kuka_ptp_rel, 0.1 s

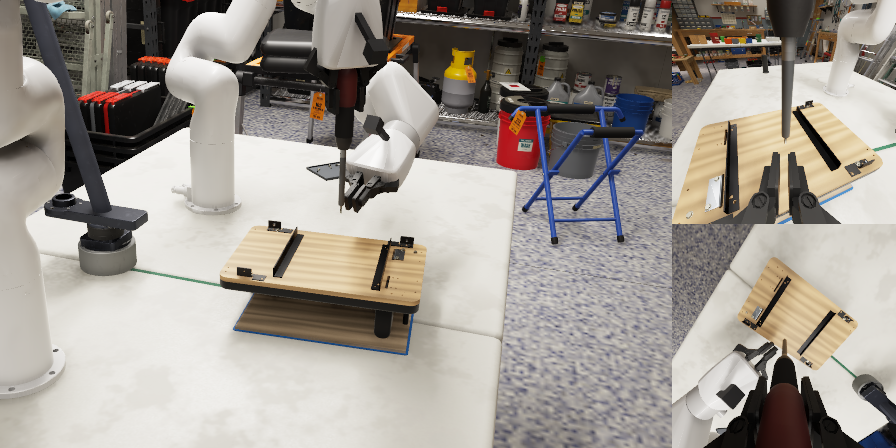R joints 7 6 40 91 -5 83 98, 422 25 355, 4 1 -100, -76 -64 -3, 34. L joints 119 -36 -107 132 45 52 -127, 440 78 173, -23 -90 -37, -97 25 0, 8. Camera 670 -1010 610, -22 89 -40, 96 26 5

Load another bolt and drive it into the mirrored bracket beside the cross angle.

R: PTP_REL {A1 0.09, A2 1.28, A3 0.18, A4 -1.09, A5 -0.77, A6 0.04, A7 -3.25}
R: GRIP(0.0)
L: PTP_REL {A1 -2.91, A2 3.06, A3 0.73, A4 0.30, A5 -0.30, A6 1.70, A7 0.07}
L: GRIP(9.0)
